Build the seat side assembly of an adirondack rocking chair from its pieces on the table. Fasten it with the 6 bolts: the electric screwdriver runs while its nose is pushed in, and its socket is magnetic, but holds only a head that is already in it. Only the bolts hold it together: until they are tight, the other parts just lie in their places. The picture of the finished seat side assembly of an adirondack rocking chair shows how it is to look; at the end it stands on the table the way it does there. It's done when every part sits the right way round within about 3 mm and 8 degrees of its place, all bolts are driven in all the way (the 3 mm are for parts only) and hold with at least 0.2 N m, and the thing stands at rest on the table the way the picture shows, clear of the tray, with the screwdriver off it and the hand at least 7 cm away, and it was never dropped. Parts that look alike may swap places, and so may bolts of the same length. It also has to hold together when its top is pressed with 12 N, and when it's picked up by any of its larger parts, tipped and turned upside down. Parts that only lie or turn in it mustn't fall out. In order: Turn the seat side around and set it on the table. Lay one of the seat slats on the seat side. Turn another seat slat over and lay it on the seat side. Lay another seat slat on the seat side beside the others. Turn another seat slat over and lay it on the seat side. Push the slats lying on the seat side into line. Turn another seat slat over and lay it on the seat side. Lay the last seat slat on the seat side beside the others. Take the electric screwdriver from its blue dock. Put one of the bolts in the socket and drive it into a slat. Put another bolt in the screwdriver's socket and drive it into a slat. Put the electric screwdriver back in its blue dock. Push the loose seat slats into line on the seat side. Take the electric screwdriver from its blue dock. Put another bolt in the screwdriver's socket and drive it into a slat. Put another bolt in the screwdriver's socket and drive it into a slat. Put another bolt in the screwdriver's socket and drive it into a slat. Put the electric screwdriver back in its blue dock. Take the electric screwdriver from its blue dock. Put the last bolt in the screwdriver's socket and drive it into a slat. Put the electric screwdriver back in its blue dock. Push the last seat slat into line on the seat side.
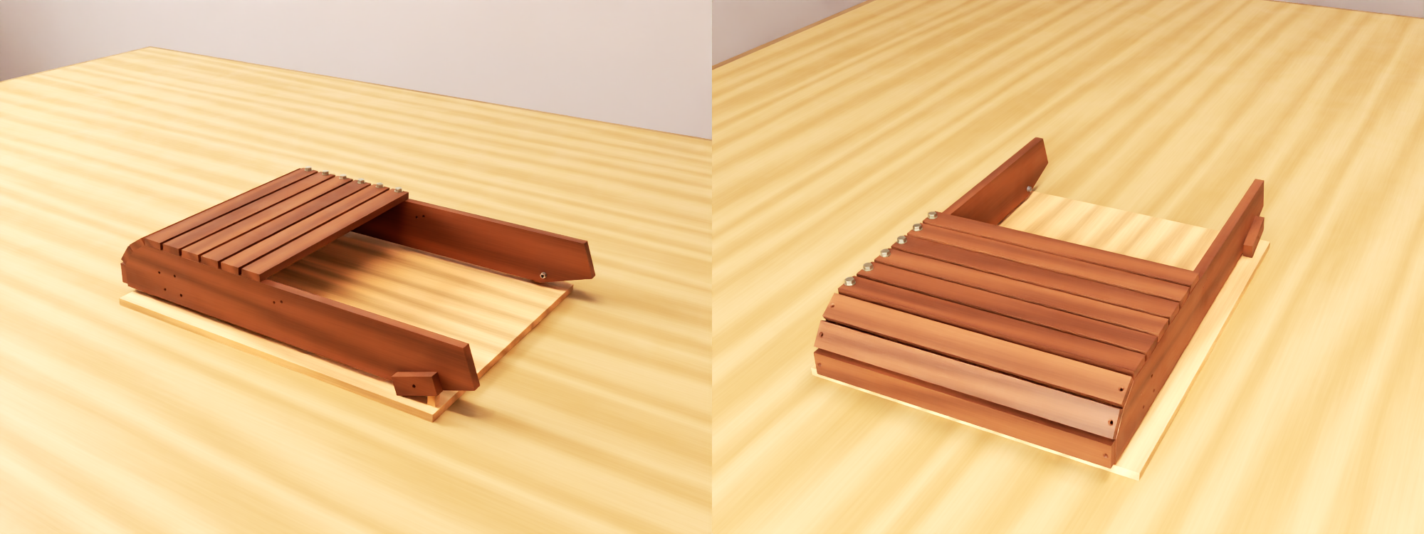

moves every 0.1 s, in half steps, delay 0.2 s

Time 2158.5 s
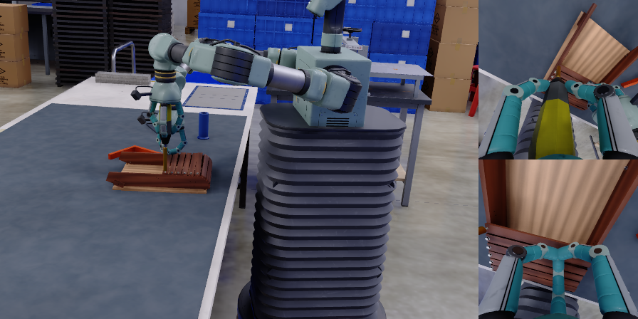C520 R449649663500599490525510596000t500494632i505502632m494504632e474575734 L450619630500600502413499549027t500520644i519488645m482489644e499559577

Lt502480489i465521471
Lt502480489
Lt502480489
Lt502480489
Lt502480489
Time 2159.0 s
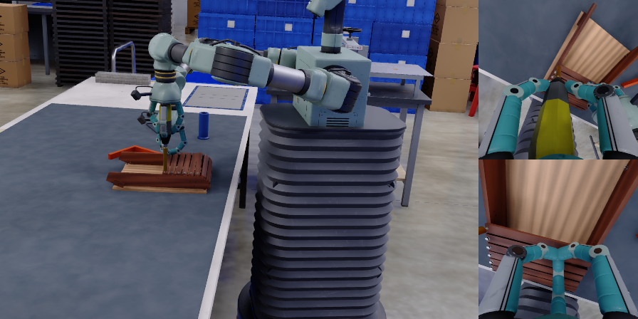C520 R449649663500599490525510596000t500494632i505502632m494504632e474575734 L450619630500600502413499549027t500520644i519488645m482489644e499559577

Lt502480489
Lt502480489
Lt502480489
Lt502480489
Lt502480489
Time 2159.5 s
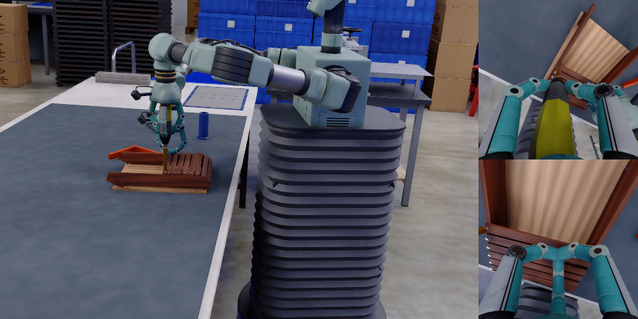C520 R449649663500599490525510596000t500494632i505502632m494504632e474575734 L450619630500600502413499549027t500520644i519488645m482489644e499559577

Lt502480489
Lt502480489
Lt502480489m527511483
Lt502480489
Lt502480489
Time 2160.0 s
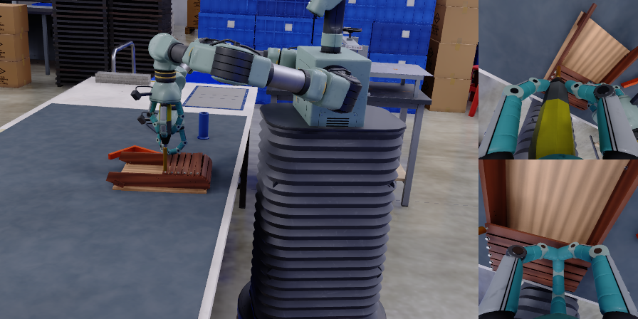C520 R449649663500599490525510596000t500494632i505502632m494504632e474575734 L450619630500600502413499549027t500520644i519488645m482489644e499559577

Lt502480489
Lt502480489
Lt502480489
Lt502480489
Lt502480489
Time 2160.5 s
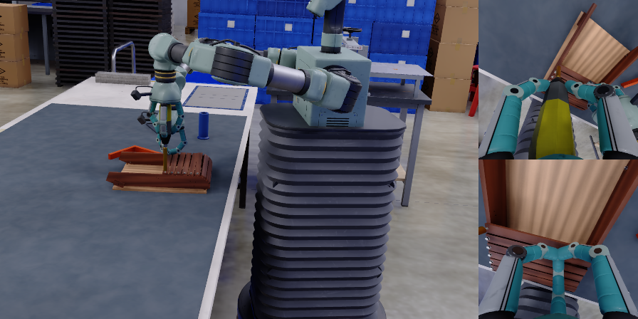C520 R449649663500599490525510596000t500494632i505502632m494504632e474575734 L450619630500600502413499549027t500520644i519488645m482489644e499559577

Lt502480489
Lt502480489
Lt502480489
Lt502480489i464520471
Lt502480489
